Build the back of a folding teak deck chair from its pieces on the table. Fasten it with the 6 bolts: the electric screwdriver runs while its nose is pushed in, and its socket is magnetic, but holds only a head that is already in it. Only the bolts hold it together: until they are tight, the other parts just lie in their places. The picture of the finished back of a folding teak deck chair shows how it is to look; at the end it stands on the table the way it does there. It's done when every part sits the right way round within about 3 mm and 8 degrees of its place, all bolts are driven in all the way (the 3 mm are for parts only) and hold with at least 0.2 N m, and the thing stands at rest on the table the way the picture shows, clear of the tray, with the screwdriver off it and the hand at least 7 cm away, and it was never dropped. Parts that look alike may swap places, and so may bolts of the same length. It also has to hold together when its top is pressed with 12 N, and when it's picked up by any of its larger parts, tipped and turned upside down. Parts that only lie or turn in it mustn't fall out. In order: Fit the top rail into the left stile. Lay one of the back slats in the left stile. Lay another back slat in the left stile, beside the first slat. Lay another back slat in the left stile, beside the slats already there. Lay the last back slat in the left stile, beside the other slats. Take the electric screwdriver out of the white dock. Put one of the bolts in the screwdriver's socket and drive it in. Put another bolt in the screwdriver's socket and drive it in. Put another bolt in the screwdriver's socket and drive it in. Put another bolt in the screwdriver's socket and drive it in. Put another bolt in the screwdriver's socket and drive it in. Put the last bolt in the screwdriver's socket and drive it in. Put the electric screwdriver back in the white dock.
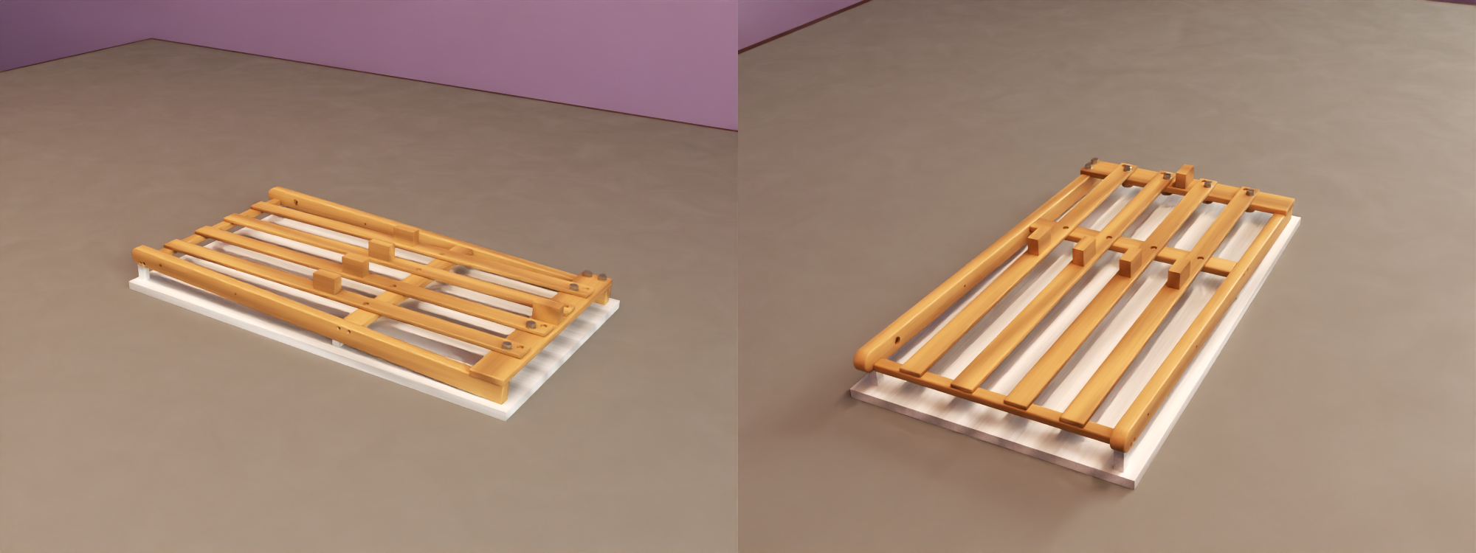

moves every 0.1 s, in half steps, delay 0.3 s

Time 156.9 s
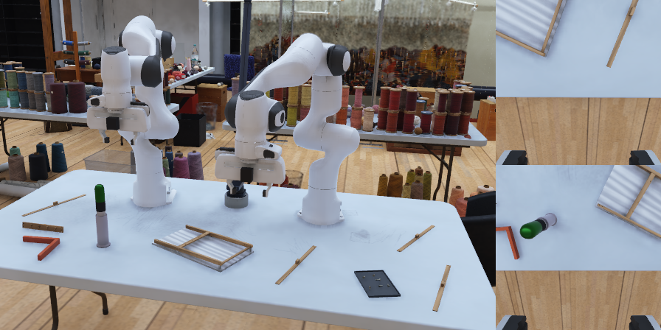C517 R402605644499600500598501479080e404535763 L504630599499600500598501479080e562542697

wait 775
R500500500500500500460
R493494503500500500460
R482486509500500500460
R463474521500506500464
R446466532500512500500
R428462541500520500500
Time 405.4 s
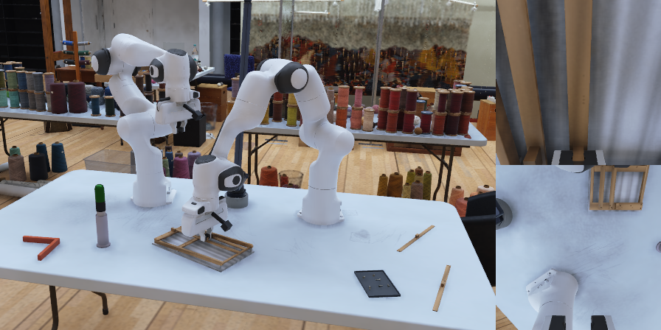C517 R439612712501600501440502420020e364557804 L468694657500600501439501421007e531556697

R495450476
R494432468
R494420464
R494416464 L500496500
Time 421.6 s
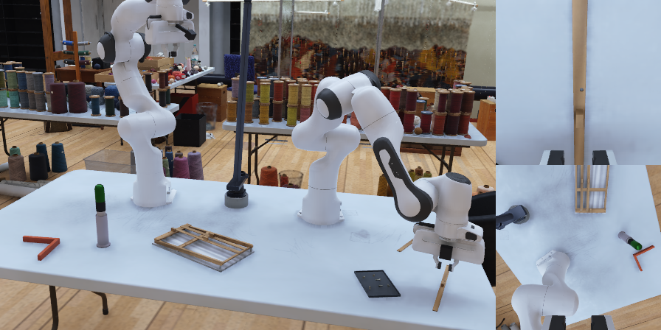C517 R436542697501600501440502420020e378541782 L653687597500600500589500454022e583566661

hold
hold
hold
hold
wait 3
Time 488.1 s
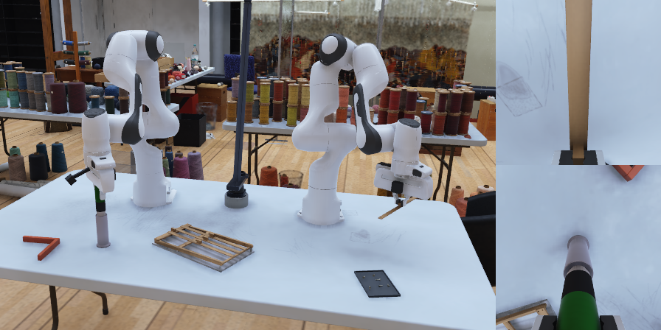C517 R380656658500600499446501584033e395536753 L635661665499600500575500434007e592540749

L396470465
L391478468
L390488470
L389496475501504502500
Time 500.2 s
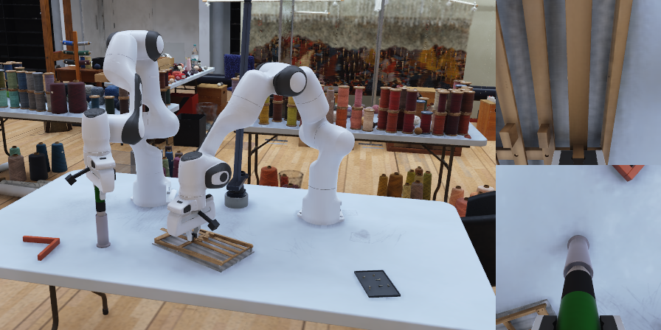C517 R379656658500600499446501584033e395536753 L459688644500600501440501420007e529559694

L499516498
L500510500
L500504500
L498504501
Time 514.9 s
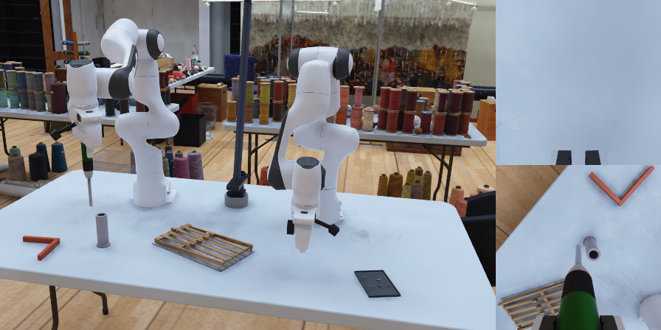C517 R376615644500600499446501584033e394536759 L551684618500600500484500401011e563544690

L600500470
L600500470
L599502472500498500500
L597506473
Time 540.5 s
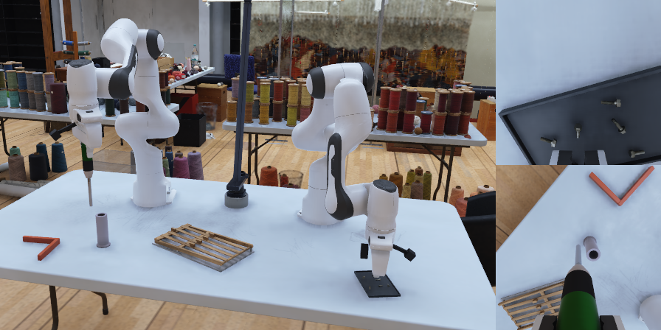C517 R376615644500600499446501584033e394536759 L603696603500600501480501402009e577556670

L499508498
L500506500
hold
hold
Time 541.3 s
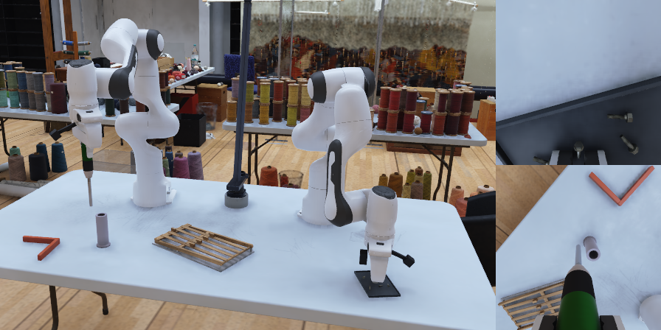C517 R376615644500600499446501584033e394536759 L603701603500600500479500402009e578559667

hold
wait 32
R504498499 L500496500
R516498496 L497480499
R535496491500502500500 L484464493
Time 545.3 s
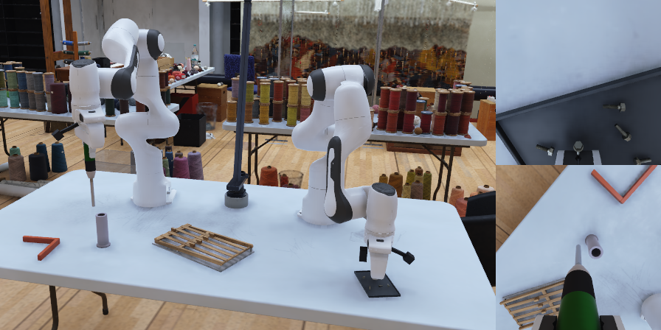C517 R378615643501600499446501584033e394536759 L603698603500600500479500402002e577557669

R598488475500512500500 L412490479513468510500e468506495
R598488475500508500500 L421492486513466512500
R598490475498504501500 L428492487515468511500
R598496475 L429490489517468511500
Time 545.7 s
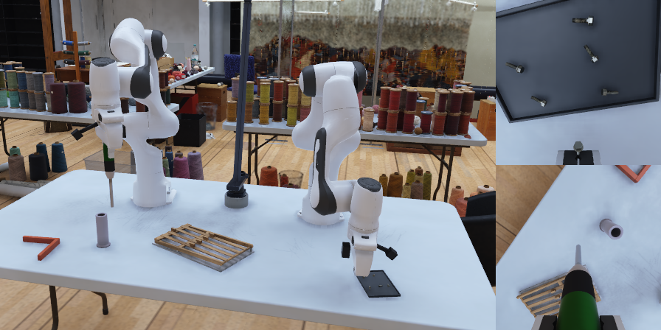C517 R397613638500600499454501589033e397536755 L585691597495600505492505400002e571555672

R587506477 L425490490519468510500
R570514481 L427492494519466510500
R539522489 L425494501518468508500
R513520495499500498500 L426492503518468508500
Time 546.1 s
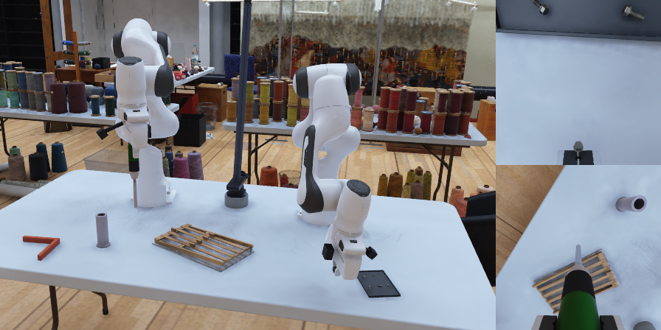C517 R418612633500600498458501591033e402537750 L569690594485598514516516403002e566557671

R500514500 L425490506520468507500
L426490508522468506500
L425490510523470504500
R500496500 L426492509523470504500
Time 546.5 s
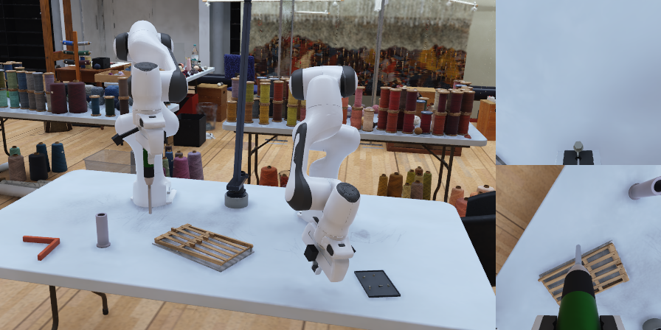C517 R427616630500600498458501591033e405537745 L553688594475594522538530413002e563558670

L426492509523470504500e478512494
L425492510525472503500
L425492510525472503500
L427492511527472502500
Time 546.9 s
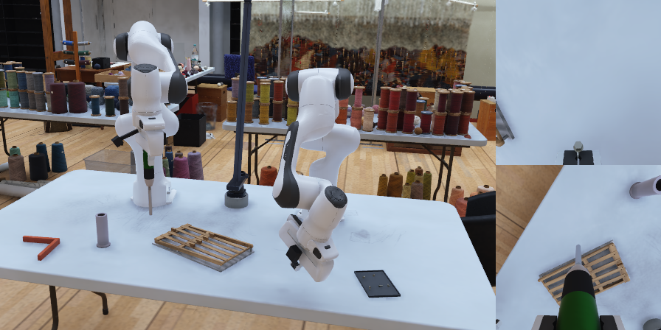C517 R427616630500600498458502591033e404537745 L539686596468590530554543427002e560560669

L425490512527472502500
L425492512528474500500
L426490509528474500500
L426490509528474500500
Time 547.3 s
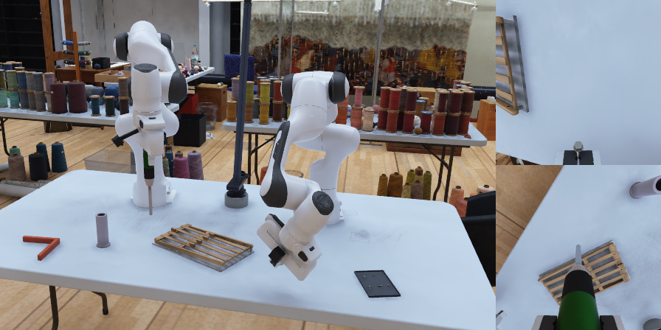C517 R427616630500600498458502591033e404537745 L521684598458582538567557453002e556563667

L426492509528474500500
L426492509530476499500
L427492511532478498500
L429492511531478497500
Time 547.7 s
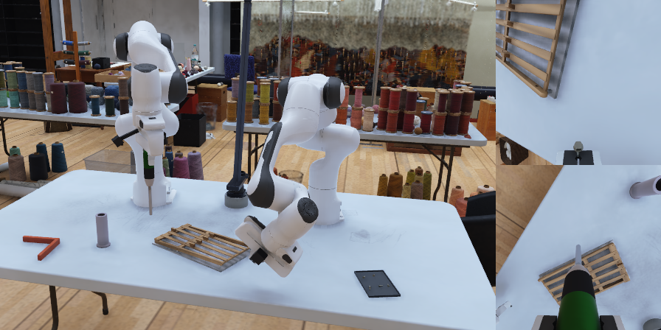C517 R427616630500600498458502591033e404537745 L506682601450574545575563480002e553566666

L427492511531478497500
L425492512531478497500
L425490512533480496500e477526492
L426490514533482496500
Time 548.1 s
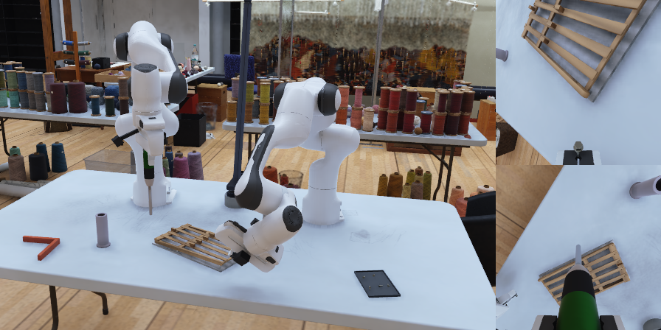C517 R427616630500600498458502591033e404537745 L490680603443564551577563507002e550571663

L427488516533482496500
L430490519535482495500
L429492521535484495500
L430492523535484495500
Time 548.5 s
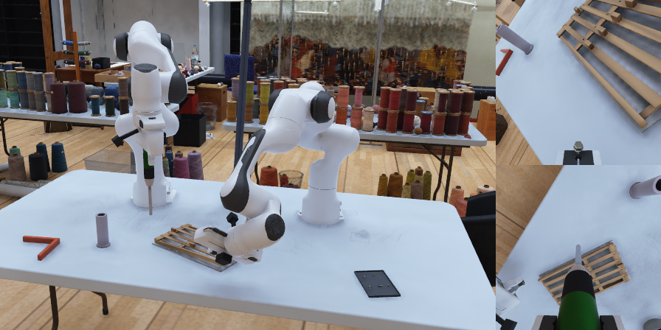C517 R427616630500600498458502591033e405537745 L474678605437554557577555533002e545576662

L431490527534486493500
L433490531536486492500
L435492532536488492500
L435492536536488492500
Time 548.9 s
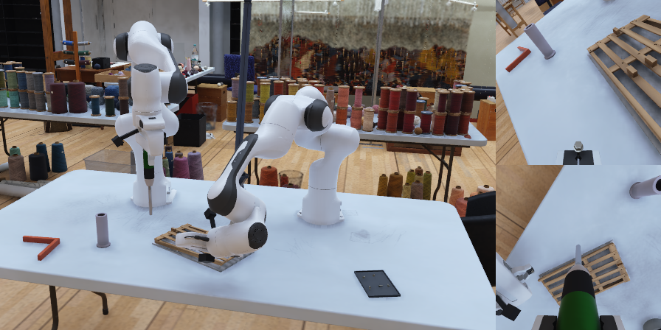C517 R427616630500600498458502591033e404537745 L459676610432542561574540554002e542582660

L429490545536490492500
L425488551534492493500
L425490551526494496500e471514514
L432490546518496497500
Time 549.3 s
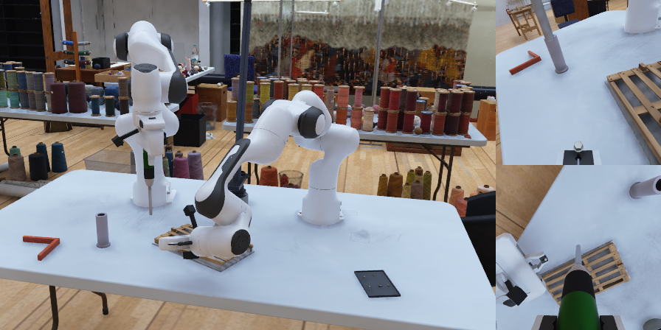C517 R427616630500600498458502591033e404537745 L445674616429530564570519569002e538586660

L446492538510498498500
L468496521
L486498508500498500500
L496500501
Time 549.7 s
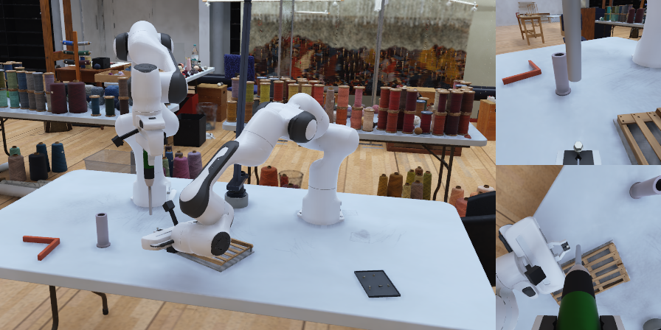C517 R427616630500600498458502591033e405537745 L430672627427519566567502574002e532589662

hold
hold
hold
hold
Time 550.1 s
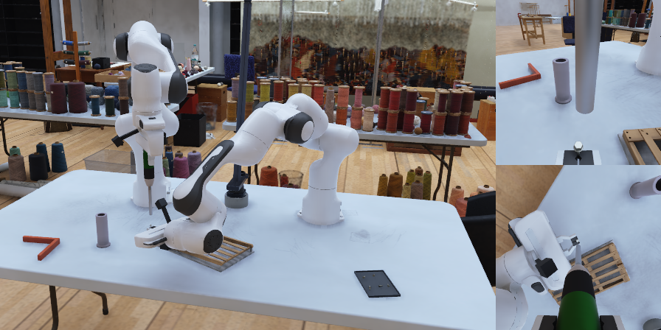C517 R427616630500600498458502591033e404537745 L425672630427519565566500575002e531590663

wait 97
R500500500
R500504500
R499508498
R497516499
R496522500
R497526499
R499524498
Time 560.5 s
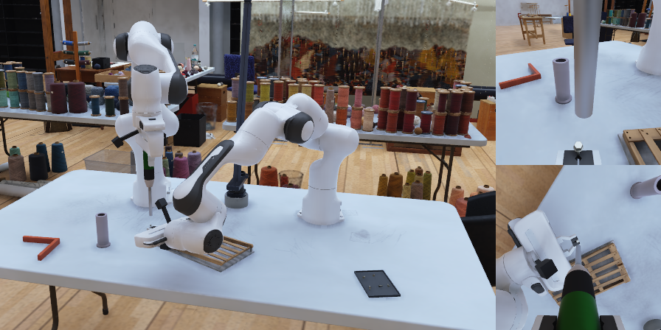C517 R427617630500600498458502591033e405538745 L426672629427519565566500575002e531590663

R499518498
R499510498 L500498500
R502504499
R502502499
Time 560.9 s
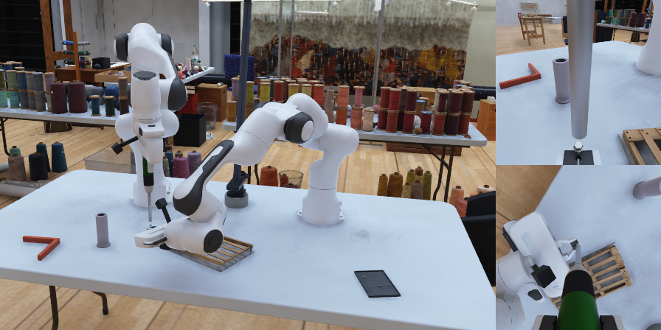C517 R427622630500600498458502591033e405538743 L426672629427519565566500575002e531590663

R500502500
R500502500
L500500500
hold
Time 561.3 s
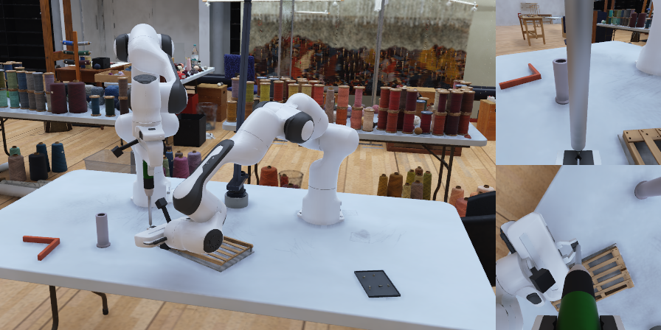C517 R427624629500600498458502591033e405538743 L426671629427519565566500575002e531589663

R498500501500494500500
R499500503500486500500
R499500503500476500500
R501500502501468502500
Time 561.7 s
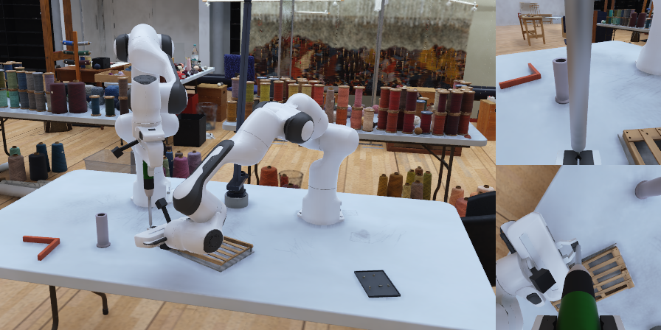C517 R427625629500600498458502591033e405538742 L426672629427519565566500575002e531590663

R500500500501464502500
R500500500501462502500
R500500500502462499500
R500500500500462500500
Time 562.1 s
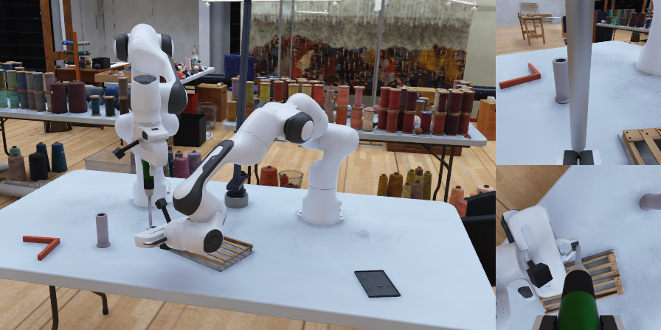C517 R427625630501600498441502581033e405538743 L425672630427519565566500575002e531590663

R500500500500462500500
R500500500501462502500
R500500500502462499500
R500500500502462499500
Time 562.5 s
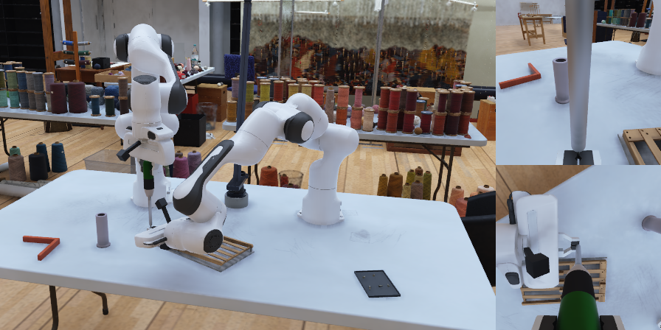C517 R427625630501600498423502564033e405538743 L426672630427519565566500575002e531589663

R500498500500462500500
R500498500500462500500
R500498500500464500500
R500498500502464499500
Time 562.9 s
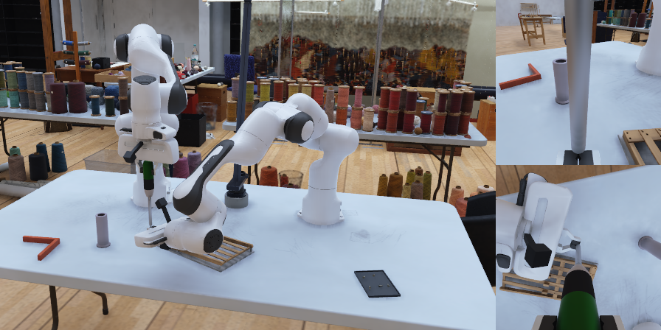C517 R427625630501600499407501536033e405538743 L425671630427519565566500575001e531589663

R500498500501462502500
R500498500502462499500
R500498500502462499500
R500500500500466500500
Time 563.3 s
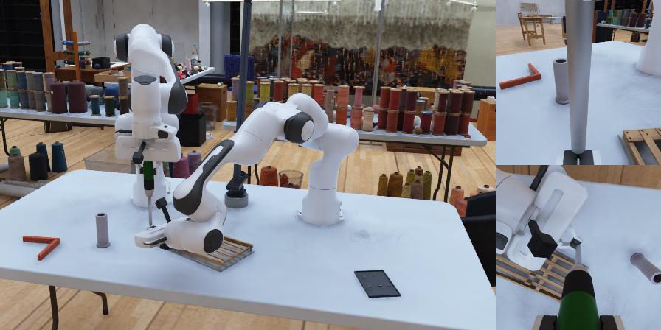C517 R426625630501600499400501509033e405538743 L426671630427519565566500575002e531589663

R500500500500480500500
R498500501
hold
hold
